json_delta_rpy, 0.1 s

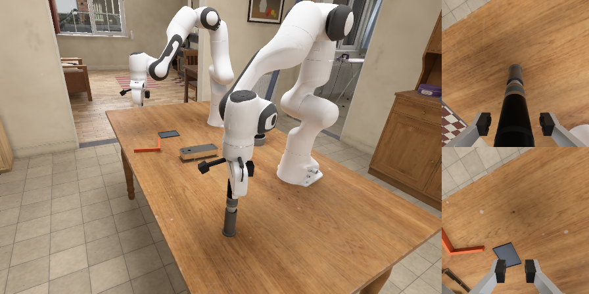R 561 -390 170, 1 0 -100, -42 -91 0, 24. L 511 524 186, 0 1 -100, -42 -91 -1, 62. Camera 879 1028 630, -47 -76 -45, -87 50 6

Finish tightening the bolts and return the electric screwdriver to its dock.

{"left": {"position": {"x": 0.0, "y": 0.0, "z": 5.1}}}
